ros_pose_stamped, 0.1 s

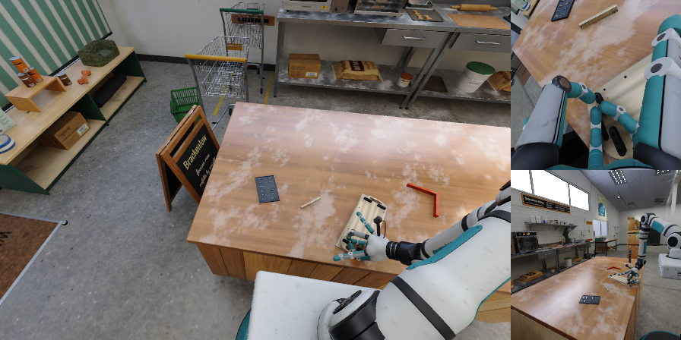R 396 -118 37, 37 67 -65, -30 -57 -76, 13, tips 0 -15 132, 111 -36 130, 8 11 132, -9 12 132, -110 -35 132. Base. Camera 16 196 900, 62 9 -78, 15 -99 0
pose: {position: {x: 0.3965, y: -0.1178, z: 0.0371}, orientation: {x: -0.880, y: 0.219, z: -0.106, w: 0.408}}
gripper: {position: 0.0131}
thumb: {thumb_x: 0.0000, thumb_y: -0.0150, thumb_z: 0.1324}
index: {index_x: 0.1115, index_y: -0.0364, index_z: 0.1304}
middle: {middle_x: 0.0085, middle_y: 0.0112, middle_z: 0.1316}
ring: {ring_x: -0.0086, ring_y: 0.0119, ring_z: 0.1318}
little: {little_x: -0.1100, little_y: -0.0354, little_z: 0.1319}
base: {forward: 0.0000, left: 0.0000, turn_left: 0.000}

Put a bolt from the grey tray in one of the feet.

pose: {position: {x: 0.3953, y: -0.1192, z: 0.0375}, orientation: {x: -0.879, y: 0.220, z: -0.105, w: 0.409}}
gripper: {position: 0.0231}
thumb: {thumb_x: 0.0000, thumb_y: -0.0168, thumb_z: 0.1324}
index: {index_x: 0.1131, index_y: -0.0370, index_z: 0.1287}
middle: {middle_x: 0.0110, middle_y: 0.0207, middle_z: 0.1354}
ring: {ring_x: -0.0114, ring_y: 0.0156, ring_z: 0.1336}
little: {little_x: -0.1141, little_y: -0.0367, little_z: 0.1278}
base: {forward: -0.0001, left: 0.0001, turn_left: 0.000}
